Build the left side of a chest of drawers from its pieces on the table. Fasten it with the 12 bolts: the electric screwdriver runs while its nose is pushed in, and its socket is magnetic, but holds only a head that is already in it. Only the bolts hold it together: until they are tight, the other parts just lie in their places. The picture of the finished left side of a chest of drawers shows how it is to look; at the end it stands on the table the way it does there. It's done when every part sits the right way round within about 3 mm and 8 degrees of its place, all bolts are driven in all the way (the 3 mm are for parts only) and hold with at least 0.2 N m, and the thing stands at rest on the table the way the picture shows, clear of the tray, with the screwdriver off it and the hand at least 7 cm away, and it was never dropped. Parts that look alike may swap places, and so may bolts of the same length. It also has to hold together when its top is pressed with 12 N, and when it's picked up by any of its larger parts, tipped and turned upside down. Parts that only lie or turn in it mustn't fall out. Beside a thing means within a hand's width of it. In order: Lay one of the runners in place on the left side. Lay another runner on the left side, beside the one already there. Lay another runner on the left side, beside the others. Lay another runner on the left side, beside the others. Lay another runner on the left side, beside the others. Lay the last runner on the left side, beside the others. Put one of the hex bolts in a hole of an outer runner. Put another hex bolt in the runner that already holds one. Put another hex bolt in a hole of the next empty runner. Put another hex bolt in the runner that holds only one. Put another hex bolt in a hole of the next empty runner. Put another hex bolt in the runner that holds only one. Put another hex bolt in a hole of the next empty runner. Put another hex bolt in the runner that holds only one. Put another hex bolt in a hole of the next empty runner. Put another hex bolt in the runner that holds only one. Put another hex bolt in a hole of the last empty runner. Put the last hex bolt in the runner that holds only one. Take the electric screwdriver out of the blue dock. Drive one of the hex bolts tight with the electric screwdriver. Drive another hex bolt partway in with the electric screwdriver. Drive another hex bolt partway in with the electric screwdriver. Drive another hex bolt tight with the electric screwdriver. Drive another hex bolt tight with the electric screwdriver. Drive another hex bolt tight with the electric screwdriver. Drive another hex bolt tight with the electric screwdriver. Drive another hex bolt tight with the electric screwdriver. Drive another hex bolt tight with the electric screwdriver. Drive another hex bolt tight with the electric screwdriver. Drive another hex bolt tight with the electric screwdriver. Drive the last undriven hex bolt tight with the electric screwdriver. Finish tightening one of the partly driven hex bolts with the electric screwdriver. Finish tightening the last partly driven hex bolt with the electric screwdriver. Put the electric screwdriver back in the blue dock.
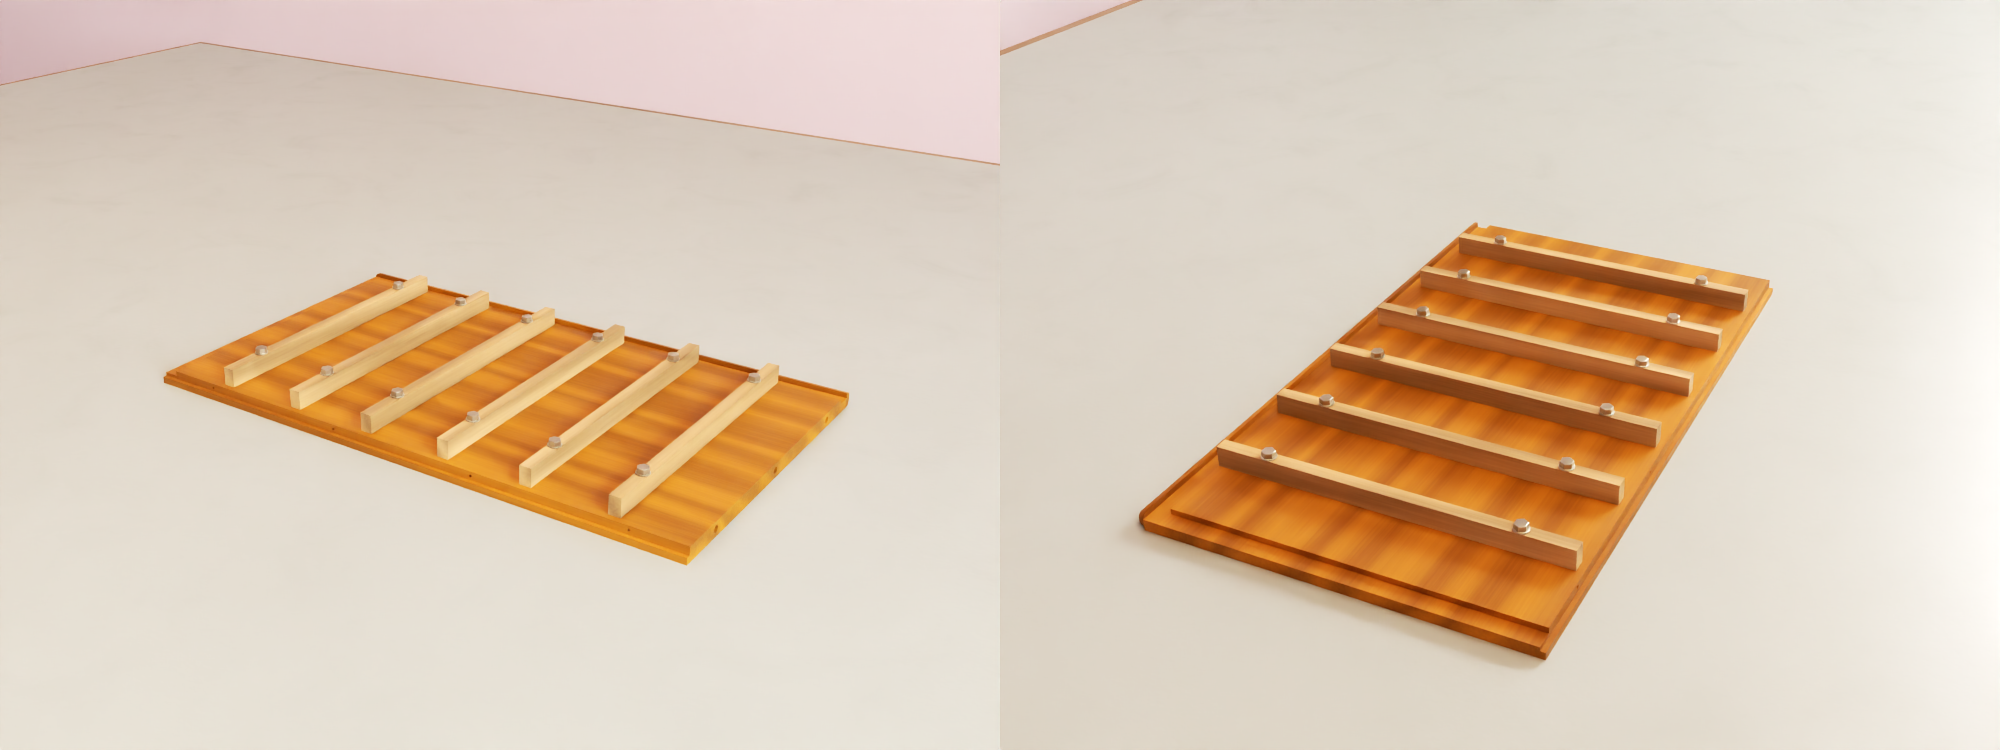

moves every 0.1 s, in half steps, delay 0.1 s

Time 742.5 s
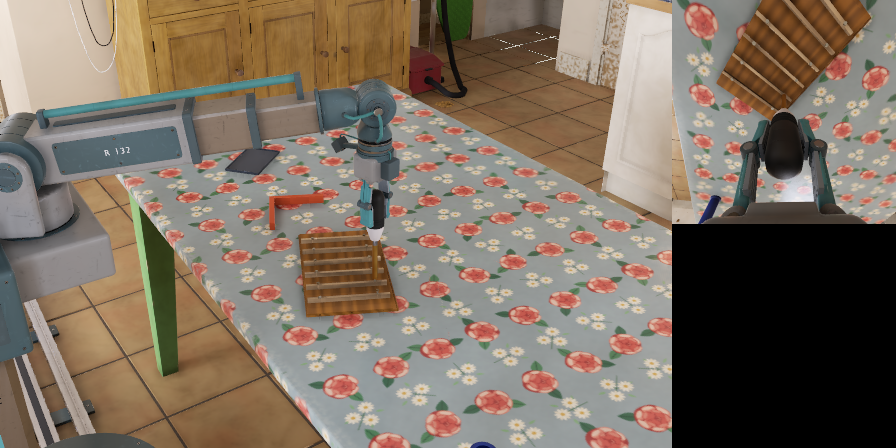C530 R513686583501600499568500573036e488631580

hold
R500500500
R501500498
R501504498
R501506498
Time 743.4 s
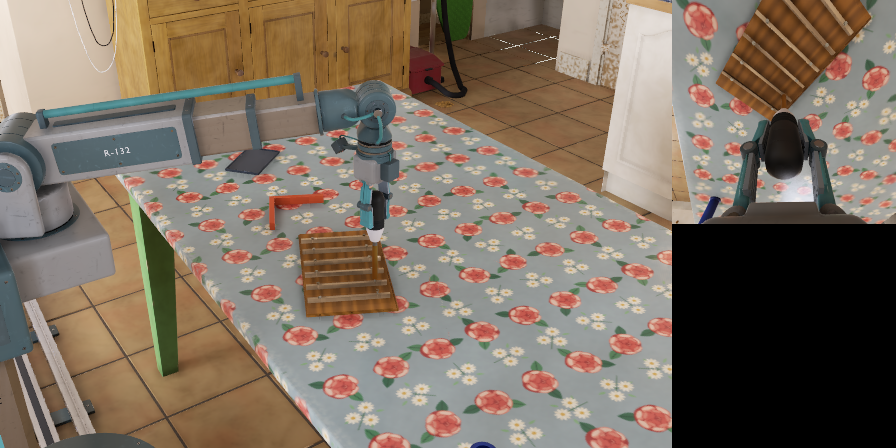C530 R513687583501600500568499573036e488632580

hold
hold
hold
hold
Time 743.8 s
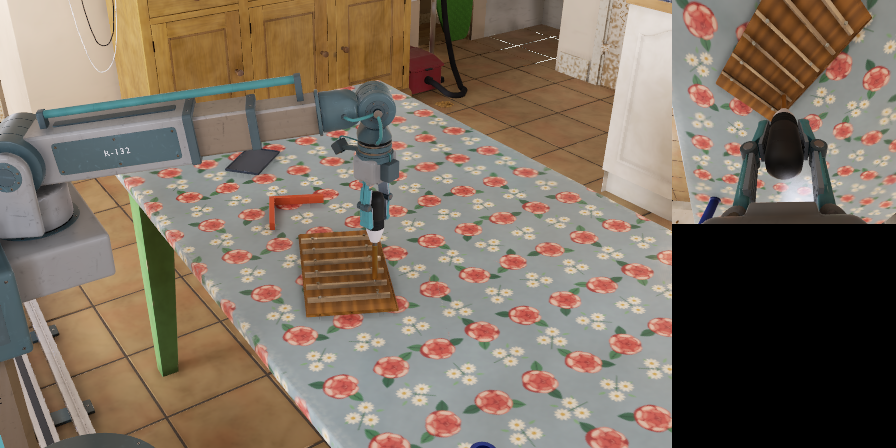C530 R513687583501600500568499573036e488632580

hold
R500508500
hold
hold
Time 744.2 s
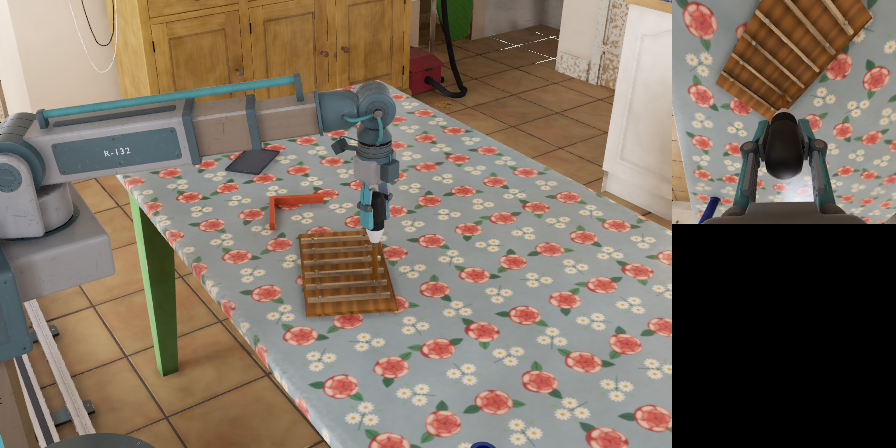C530 R513687583501600500568499573036e488632580

hold
R500508500
hold
hold
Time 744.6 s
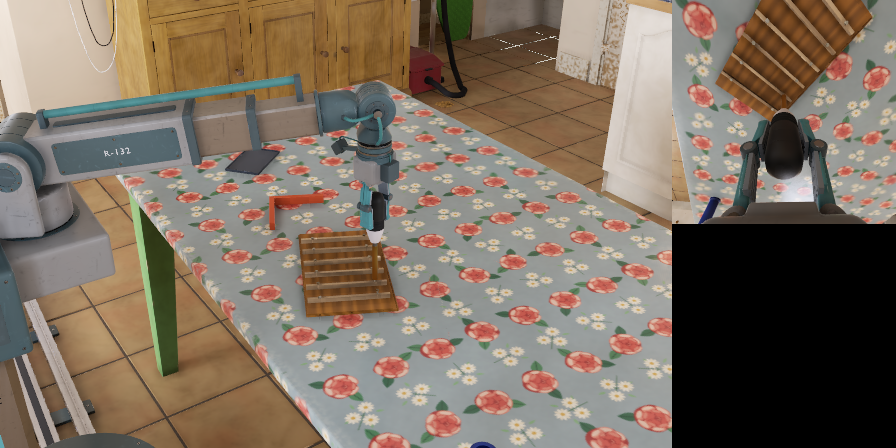C530 R513687583501600500568499573036e488632580

R500508500
hold
R500508500
hold
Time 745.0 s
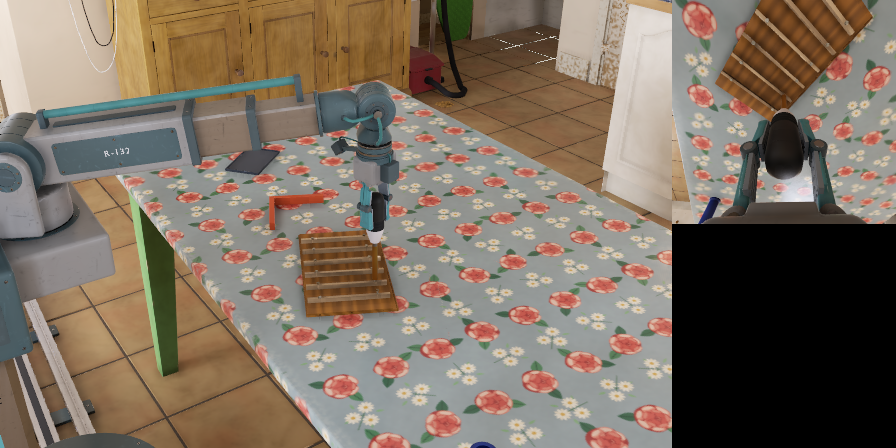C530 R513687583501600500568499573036e488632580

hold
hold
R500508500
hold
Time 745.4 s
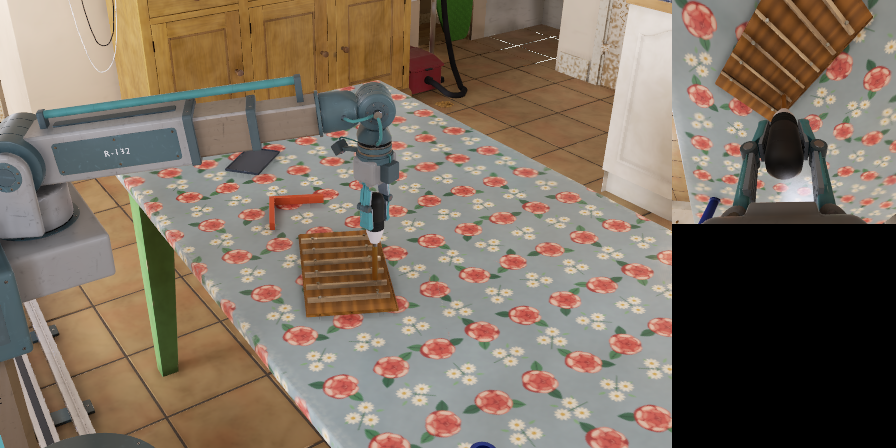C530 R513687583501600500568499573036e488632580

hold
R500508500
hold
hold
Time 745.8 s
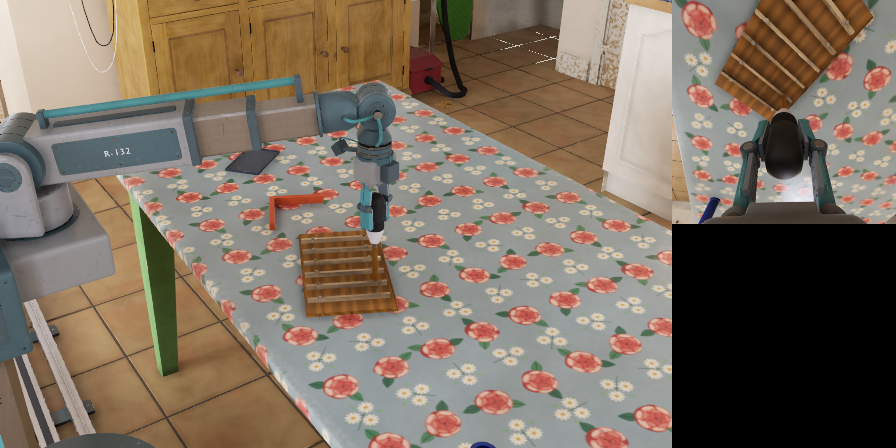C530 R513688583501600500568499573036e488632580

R500508500
hold
hold
hold
